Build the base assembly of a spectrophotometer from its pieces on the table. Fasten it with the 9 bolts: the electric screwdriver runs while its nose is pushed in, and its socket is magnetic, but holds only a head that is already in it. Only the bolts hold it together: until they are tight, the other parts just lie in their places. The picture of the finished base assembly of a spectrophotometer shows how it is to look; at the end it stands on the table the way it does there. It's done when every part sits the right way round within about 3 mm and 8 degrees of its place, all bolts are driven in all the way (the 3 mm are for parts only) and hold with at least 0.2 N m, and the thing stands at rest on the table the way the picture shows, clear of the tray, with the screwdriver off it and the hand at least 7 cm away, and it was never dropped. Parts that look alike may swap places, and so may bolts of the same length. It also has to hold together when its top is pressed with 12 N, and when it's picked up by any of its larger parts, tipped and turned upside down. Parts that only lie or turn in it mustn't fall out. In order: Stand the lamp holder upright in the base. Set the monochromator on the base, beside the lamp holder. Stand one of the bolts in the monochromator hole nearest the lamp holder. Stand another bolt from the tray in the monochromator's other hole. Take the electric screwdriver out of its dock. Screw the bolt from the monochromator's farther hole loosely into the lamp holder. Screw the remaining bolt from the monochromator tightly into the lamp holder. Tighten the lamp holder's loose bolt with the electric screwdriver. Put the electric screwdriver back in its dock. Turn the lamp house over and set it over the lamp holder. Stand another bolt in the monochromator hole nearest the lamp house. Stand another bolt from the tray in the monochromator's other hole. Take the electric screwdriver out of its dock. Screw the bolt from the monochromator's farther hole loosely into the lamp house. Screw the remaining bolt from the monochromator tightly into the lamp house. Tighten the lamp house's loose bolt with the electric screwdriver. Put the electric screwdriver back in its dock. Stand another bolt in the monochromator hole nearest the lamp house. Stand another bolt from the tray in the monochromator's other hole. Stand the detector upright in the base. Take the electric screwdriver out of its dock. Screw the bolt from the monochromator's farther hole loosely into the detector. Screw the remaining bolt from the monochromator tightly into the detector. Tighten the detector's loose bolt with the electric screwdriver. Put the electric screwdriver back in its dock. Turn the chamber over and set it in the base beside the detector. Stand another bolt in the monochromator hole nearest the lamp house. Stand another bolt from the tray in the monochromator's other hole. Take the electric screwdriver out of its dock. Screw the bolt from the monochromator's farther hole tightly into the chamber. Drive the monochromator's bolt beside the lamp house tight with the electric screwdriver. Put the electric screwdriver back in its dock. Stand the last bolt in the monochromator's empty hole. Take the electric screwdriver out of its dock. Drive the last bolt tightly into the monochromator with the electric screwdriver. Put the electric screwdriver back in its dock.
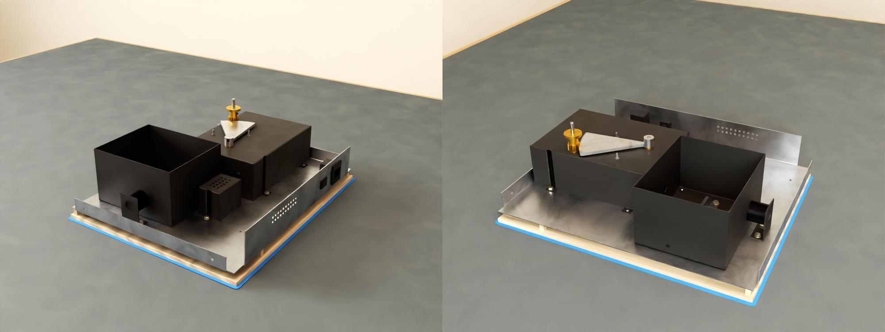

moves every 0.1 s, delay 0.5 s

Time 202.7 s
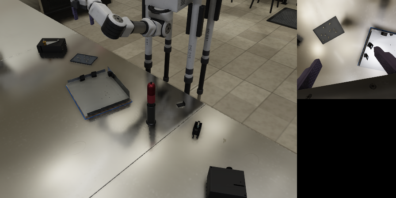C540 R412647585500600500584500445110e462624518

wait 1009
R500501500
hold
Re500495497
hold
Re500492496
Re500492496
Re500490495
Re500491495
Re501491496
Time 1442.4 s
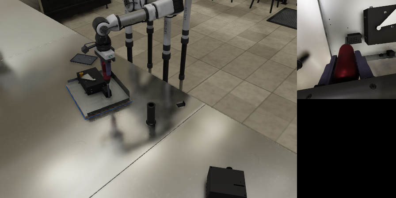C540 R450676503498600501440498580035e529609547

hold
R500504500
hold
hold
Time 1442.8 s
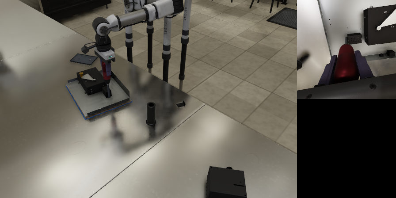C540 R450676503498600501440498580035e529609547

hold
hold
hold
hold
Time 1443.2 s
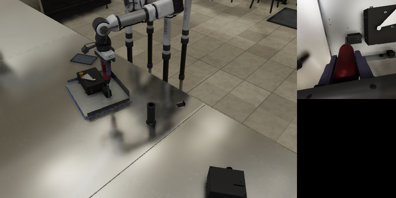C540 R450676503498600501440498580035e529610547

hold
hold
hold
hold
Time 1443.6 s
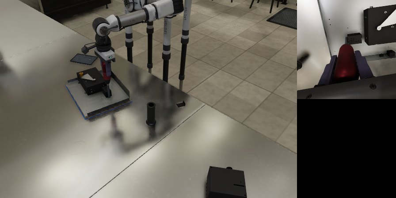C540 R450676503498600502440498580035e529610547

hold
R501502500
R501501500
R500500501
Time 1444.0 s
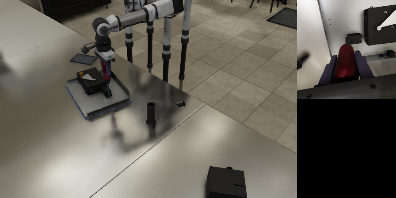C540 R450676503498600502440498580035e529610547

hold
hold
hold
hold
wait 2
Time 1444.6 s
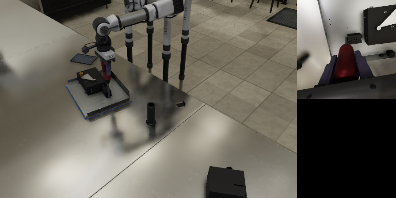C540 R450676503498600502440497580035e530609547

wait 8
R501498500
R501490500e500490500
R500480500e499480499
R500473501e499474499
R500476500e500476500
R500480500e500480500
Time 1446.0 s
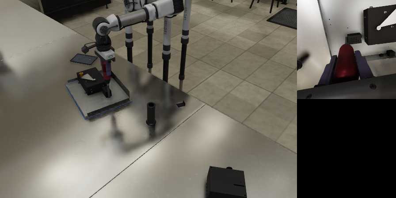C540 R450676503498600501440498580035e530609547

R500487500
hold
hold
hold
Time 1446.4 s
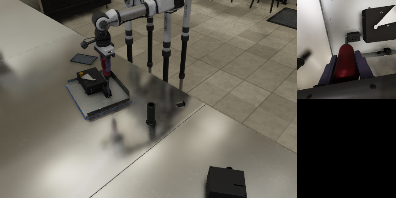C540 R451669503498600502440498580035e530602547

hold
hold
hold
hold
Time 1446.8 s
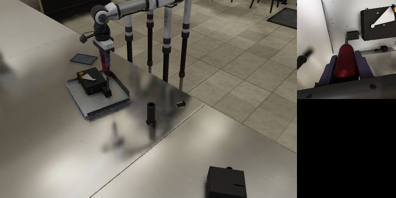C540 R451663503498600502440497580035e530597547

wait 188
R501498499
R502496498
R506493494
R513490489500499500500
R521486483
R528483478500499500500
R532483475499498500500
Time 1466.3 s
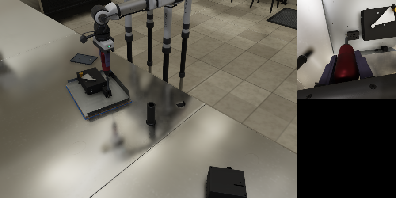C540 R451663502498600502440497580035e530597547

R535484475499498499500
R536486475
R536487474500498500500
R536489472499498500500
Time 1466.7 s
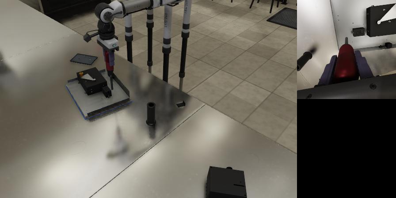C540 R458658497498600502439497579035e531596549

R536490472499498499500
R536491472
R536493471499498500500
R535495473499498500500
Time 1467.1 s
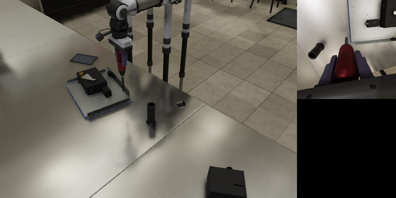C540 R473652486498600501437498578035e535595552

R532496475
R525497480500499499500
R517499487
R509499493499499499500
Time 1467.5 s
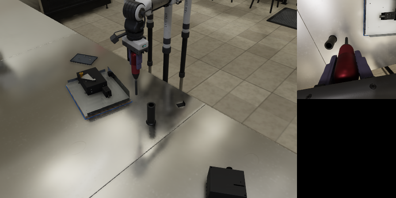C540 R487649475499600501435499576035e535595552

R504499497
hold
hold
hold
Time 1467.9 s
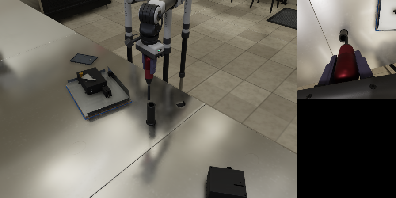C540 R501647464499600501434499575035e532597549

hold
hold
hold
hold
hold
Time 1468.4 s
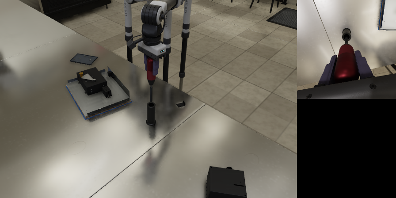C540 R504647462500600500433500574035e531597549

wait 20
R500500500
R500501500
R501506500
R501512500
R501519501
R501525501500500501500
R501529501
R500532500
R499530500
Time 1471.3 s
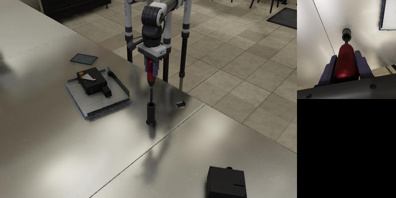C540 R504650462500600500433500574035e532598549

R498526500
R499520500
R499514500
R500509501
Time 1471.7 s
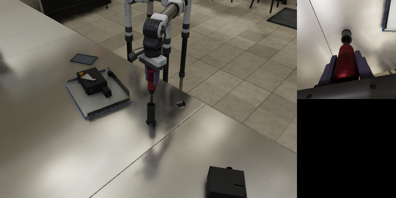C540 R505662463499600500433499574035e534603549

R500505500
hold
R500499500
hold
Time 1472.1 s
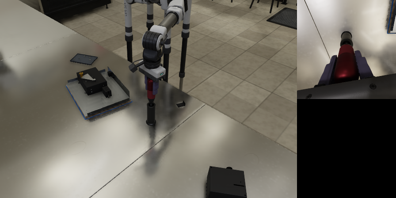C540 R504673462499600500433499574035e534609548

hold
hold
hold
hold
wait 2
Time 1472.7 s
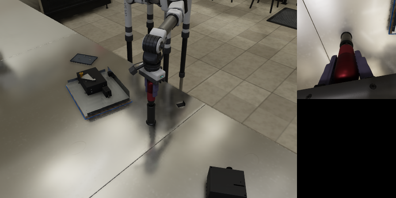C540 R504675462499600500433499574035e534610548

R500500500
R500503500
R500505500e500507500
R500507500
R500507500
R500505500e500507500
R500505500
R500499500
hold
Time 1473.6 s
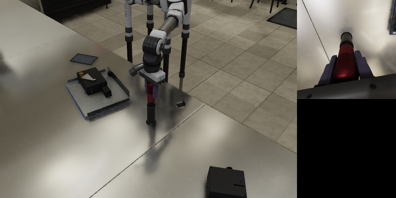C540 R504677462499600500433499574035e534612548

hold
hold
hold
hold
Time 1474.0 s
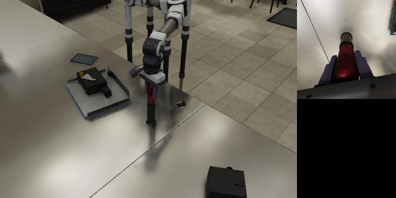C540 R504678463499600500433499574035e534615548

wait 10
R500500500
R500501500
R500502500
hold
hold
hold
hold
hold
hold
hold
hold
R500503500500500500525
hold
hold
hold
hold
hold
hold
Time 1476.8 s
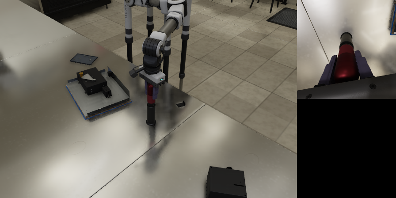C540 R504678463499600500433499574035e534614548

hold
hold
hold
hold
hold
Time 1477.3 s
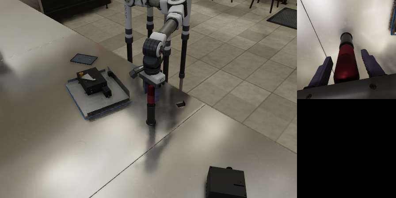C540 R504679463499600500433499574060e534615548

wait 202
R500497500
R500492499
R500485500
R499478501
R500472501
R500468501
R501468500
R501471500
R500478500
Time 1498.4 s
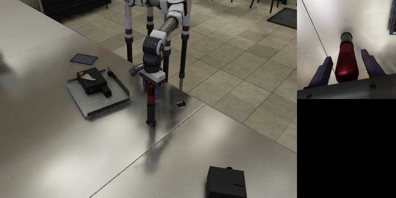C540 R504677462499600500433499574060e534613548

R500486499
R500493499
hold
hold
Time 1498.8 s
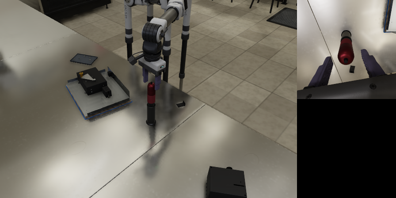C540 R504663463499600499433500574060e534607549

hold
hold
hold
hold
